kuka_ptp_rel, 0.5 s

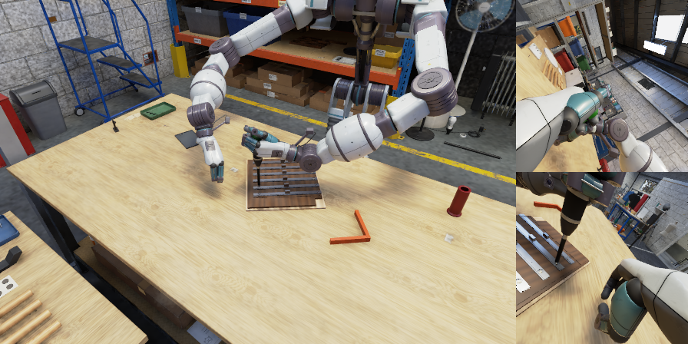R joints 67 50 -63 78 83 -46 -27, 783 -317 58, 0 0 -100, 73 69 0, 1, tips 24 43 133, 27 74 135, 8 54 92. L joints 89 19 -115 80 -105 -45 -84, 686 -231 241, -29 -93 23, -96 29 -6, 0, tips 85 -117 98, 31 -61 104, 7 -53 93. Torso joints 520. Base. Camera 1591 313 844, -70 -39 -60, -47 88 -3

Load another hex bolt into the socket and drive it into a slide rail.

R: GRIP(0.0)
L: PTP_REL {A1 -0.37, A2 0.00, A3 0.09, A4 0.10, A5 -0.04, A6 -0.01, A7 -0.38}
